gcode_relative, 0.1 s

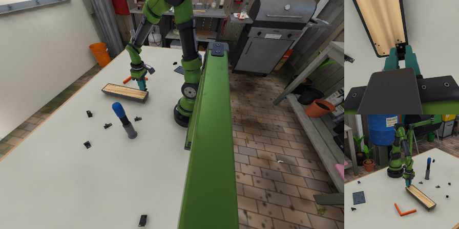R 305 -94 89, 1 -1 -100, -5 -100 1, 17. Camera -3 427 540, 14 -60 -78, -97 -23 0

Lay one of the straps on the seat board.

G91 G1 X0.5 Y-0.1 Z-0.6 A0.0 B0.0 C0.0 S0.0
